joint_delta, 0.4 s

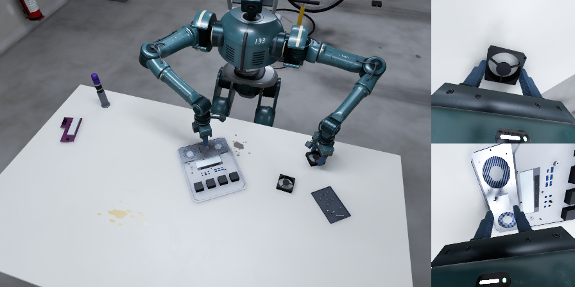R joints 98 26 -113 98 -85 70 124, 454 -90 87, 0 0 -100, 81 58 0, 42. L joints 88 84 -114 111 -100 66 -32, 348 420 22, 0 0 -100, -88 -47 0, 68. Torso joints 349. Base. Camera 1256 210 1136, -59 -18 -78, -29 96 0

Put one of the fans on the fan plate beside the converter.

L509508510508505518497487
